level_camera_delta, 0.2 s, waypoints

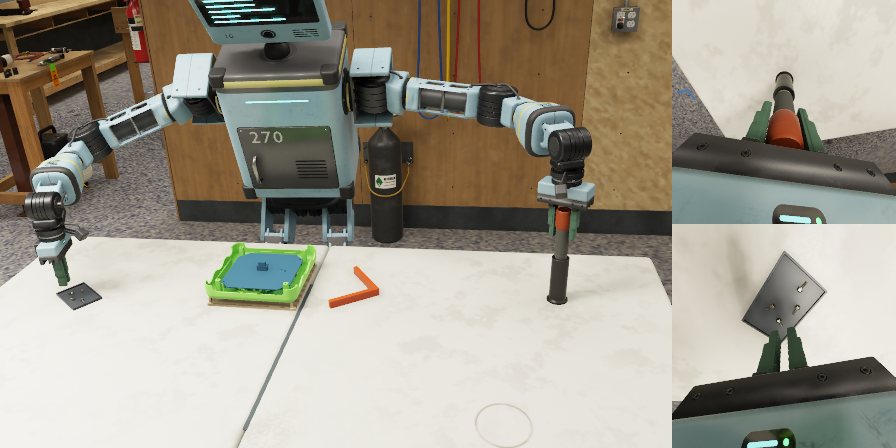R -760 814 1498, 0 100 -1, 5 -1 -100, 11. L 470 690 1356, 1 100 -1, -78 1 62, 34. Base. Camera 868, -3 42 91, 100 7 0

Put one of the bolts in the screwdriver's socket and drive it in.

R495511503500484500500 L499500500500500501466 B500500500
